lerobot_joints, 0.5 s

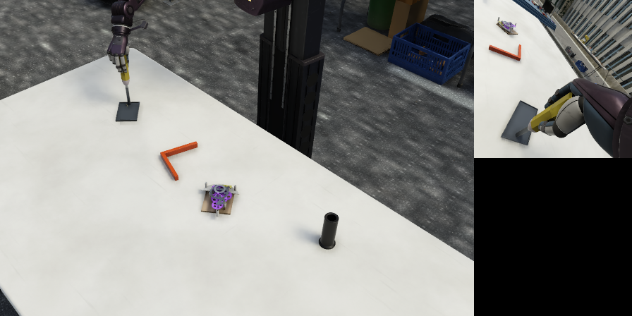R joints 39 60 -58 97 81 -39 -21, 490 -217 168, 4 8 -100, 71 70 9, 22, tips 13 14 104, 20 47 105, 6 49 105, -8 36 47, -18 35 43. Torso joints 772. Base. Camera 1107 1311 1164, -44 -60 -66, -81 59 1
{"j1.pos": 39.3, "j2.pos": 60.2, "j3.pos": -58.0, "j4.pos": 96.6, "j5.pos": 80.7, "j6.pos": -39.4, "j7.pos": -20.9, "grip.pos": 27, "thumb_x.pos": 13.3, "thumb_y.pos": 13.6, "thumb_z.pos": 104.3, "index_x.pos": 19.9, "index_y.pos": 46.6, "index_z.pos": 105.2, "middle_x.pos": 5.6, "middle_y.pos": 49.0, "middle_z.pos": 105.4, "ring_x.pos": -8.4, "ring_y.pos": 36.4, "ring_z.pos": 47.4, "little_x.pos": -18.1, "little_y.pos": 35.0, "little_z.pos": 42.7, "t1.pos": 772.2, "forward.pos": 0.0, "left.pos": 0.0, "turn_left.pos": 0.0}

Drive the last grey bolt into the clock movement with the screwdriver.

{"j1.pos": 41.7, "j2.pos": 59.8, "j3.pos": -57.4, "j4.pos": 97.3, "j5.pos": 80.4, "j6.pos": -42.2, "j7.pos": -19.1, "grip.pos": 8, "thumb_x.pos": 12.5, "thumb_y.pos": 25.5, "thumb_z.pos": 102.3, "index_x.pos": 19.2, "index_y.pos": 42.7, "index_z.pos": 104.3, "middle_x.pos": 4.6, "middle_y.pos": 40.2, "middle_z.pos": 100.8, "ring_x.pos": -8.4, "ring_y.pos": 36.6, "ring_z.pos": 47.0, "little_x.pos": -17.8, "little_y.pos": 34.5, "little_z.pos": 43.0, "t1.pos": 772.2, "forward.pos": 0.0, "left.pos": 0.2, "turn_left.pos": 0.0}
